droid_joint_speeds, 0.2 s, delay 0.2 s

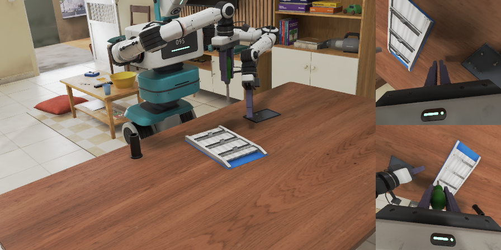R joints 108 9 -83 86 -73 101 -113, 421 11 258, 1 0 -100, 21 -98 0, 35. L joints 79 55 -91 125 67 -61 111, 437 122 62, 31 -33 -89, -51 73 -45, 8. Torso joints 291. Base. Camera 1553 -1097 722, -73 57 -39, 64 77 -7

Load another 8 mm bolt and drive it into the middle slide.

[0.01, 0.00, 0.00, -0.01, 0.00, 0.01, -0.01, 1.00, 0.21, 0.14, -0.17, 0.16, -0.06, -0.47, -0.94, 0.93, -0.005, 0.000, 0.000, 0.00]
